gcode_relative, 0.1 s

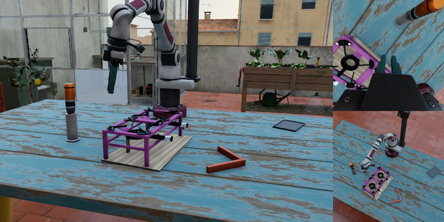R 465 -94 205, -8 -24 -97, -81 -54 20, 13. Camera 1343 339 364, -94 -25 -24, -26 97 1

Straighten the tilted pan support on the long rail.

G91 G1 X5.7 Y18.6 Z-6.9 A0.8 B-0.4 C-2.5 S12.6
